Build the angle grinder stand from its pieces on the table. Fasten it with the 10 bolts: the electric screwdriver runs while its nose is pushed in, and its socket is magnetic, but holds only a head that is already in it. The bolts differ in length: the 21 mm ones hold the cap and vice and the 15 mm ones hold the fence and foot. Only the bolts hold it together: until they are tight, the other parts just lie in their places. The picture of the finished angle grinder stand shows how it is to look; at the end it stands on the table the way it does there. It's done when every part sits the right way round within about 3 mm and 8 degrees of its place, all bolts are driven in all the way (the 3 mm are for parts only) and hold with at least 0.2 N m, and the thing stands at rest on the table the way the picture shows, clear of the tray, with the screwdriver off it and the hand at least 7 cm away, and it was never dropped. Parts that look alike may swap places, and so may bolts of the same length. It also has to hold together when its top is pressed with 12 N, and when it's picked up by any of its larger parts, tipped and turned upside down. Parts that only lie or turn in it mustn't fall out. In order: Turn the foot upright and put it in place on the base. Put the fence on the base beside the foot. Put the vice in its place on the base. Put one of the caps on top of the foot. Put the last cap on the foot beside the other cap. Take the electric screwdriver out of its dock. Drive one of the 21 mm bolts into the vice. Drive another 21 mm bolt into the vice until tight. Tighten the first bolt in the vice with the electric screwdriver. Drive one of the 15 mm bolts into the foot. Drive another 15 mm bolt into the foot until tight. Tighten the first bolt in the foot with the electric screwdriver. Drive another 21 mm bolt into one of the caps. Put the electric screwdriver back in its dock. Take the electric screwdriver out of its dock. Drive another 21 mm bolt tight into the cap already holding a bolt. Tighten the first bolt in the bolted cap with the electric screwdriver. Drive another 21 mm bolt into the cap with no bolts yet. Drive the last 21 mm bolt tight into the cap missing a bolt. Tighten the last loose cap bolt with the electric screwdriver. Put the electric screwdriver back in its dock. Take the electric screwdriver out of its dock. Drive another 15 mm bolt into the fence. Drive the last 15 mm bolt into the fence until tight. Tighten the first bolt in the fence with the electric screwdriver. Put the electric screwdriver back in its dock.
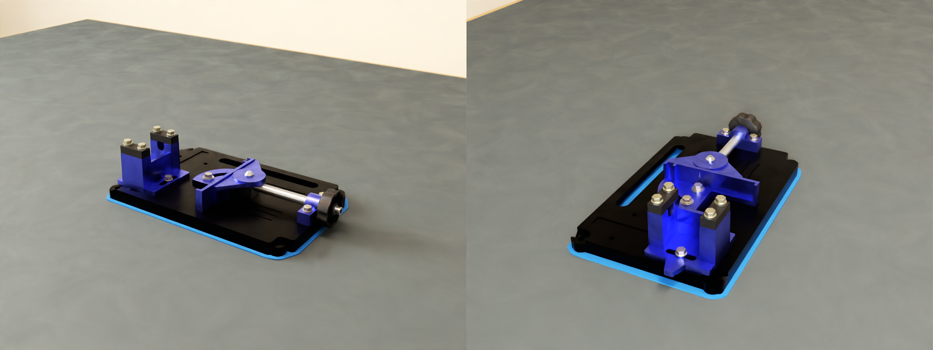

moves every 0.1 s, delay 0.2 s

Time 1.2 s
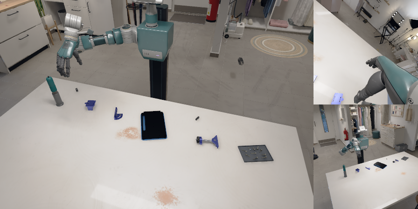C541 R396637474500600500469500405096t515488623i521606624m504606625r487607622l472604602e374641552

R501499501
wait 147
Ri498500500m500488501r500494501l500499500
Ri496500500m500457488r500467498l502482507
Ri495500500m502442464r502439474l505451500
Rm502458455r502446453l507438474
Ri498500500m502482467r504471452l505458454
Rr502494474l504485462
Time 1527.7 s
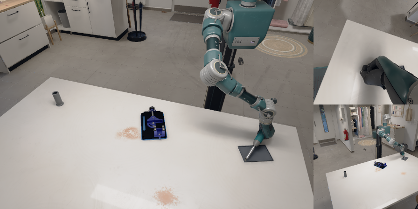C541 R643718438470585542573550452000t534566601i521542564m505537568r491530567l480528567e569625447

R491494503513492515500t500499500l498511480
R492494503513492514500
R492493503514493514500
R493492504514492514500t500501500i500500498r499513483e530515509
R494493503511494512500e523518511
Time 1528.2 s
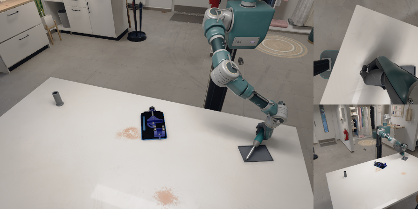C541 R638715440445563554561575475000t534565602i521542564m506537568r491530567l479528567e582626447

R497496502505497505500
R500497500499500498500e492506502
R501498500496502495500
R502497500496502495500r498513483
R504495502l499511480
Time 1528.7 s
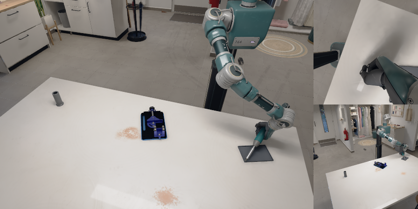C541 R636713441439556556557580482000t535565602i521542563m506537567r492530567l480528567e584631449

R504492505i499500499
R502488507499500499500
R499484507m499505488
R497484507t500501499
R498487507r498513483l498511480
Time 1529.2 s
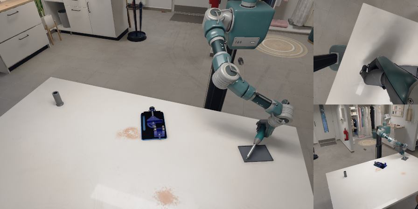C541 R637709442441559555559578480000t535565602i521542563m506537567r491530567l480528567e580629448

R498491506
R499494504
hold
R501499501
hold
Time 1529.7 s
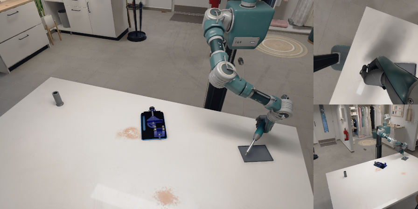C541 R636705445441559556559578480000t535565602i520542563m505537568r491530567l479528567e577628447

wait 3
Rt500502500
R501499501498500500500
hold
Rt499501499i500501499
hold
hold
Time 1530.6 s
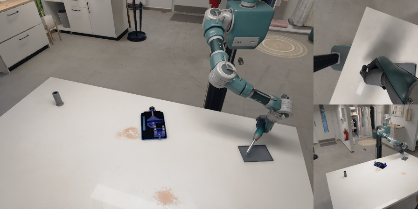C541 R636705445441559555559578480000t534566602i521542563m505537568r491530567l480528567e577628447

hold
hold
hold
Rl499511481
hold
hold
hold
Ri500500499
Rt499500499
hold
hold
hold
hold
Rt500501500
hold
hold
hold
hold
hold
hold
hold
hold
Rt500501499l498511481
hold
hold
hold
hold
Ri499500500
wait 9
Rt500501500
hold
hold
hold
hold
Rl499511480
hold
hold
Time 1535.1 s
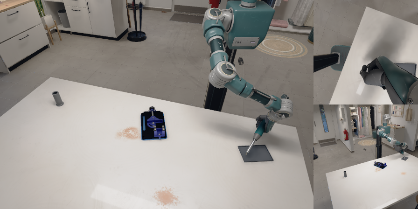C541 R636705445441559555559578480000t535565602i520542564m505537568r491530567l480528567e577628447

hold
Rt499500500
hold
hold
Rt500501499
Ri500500499
hold
hold
hold
hold
Rl498511481
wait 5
Ri500501500
hold
Rt500501499
hold
Rl499511480
Rm500506489
hold
hold
Rt499501499i500499500
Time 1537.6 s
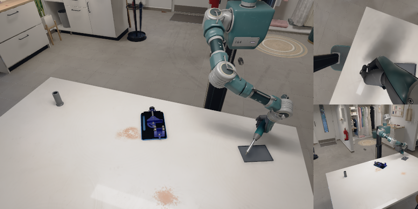C541 R636705445441559555559578480000t535565601i521543564m506537568r491530567l480528567e577628447

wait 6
Rt500500501m499505488
Rl498511481
hold
Ri499500499
hold
Rt500501499
hold
hold
hold
hold
Rt499501499
hold
hold
hold
hold
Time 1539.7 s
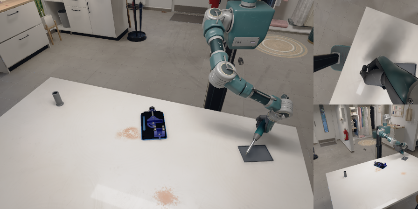C541 R636705445441559555559578480000t534565602i520542564m505537568r491530567l480528567e577628447

Ri500500499
hold
Rt500501499
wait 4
Rl499511480
R500496501i500501499
R500490501t500501500
R504484498498503499500
R510479494497509497500
R514476491496514495500
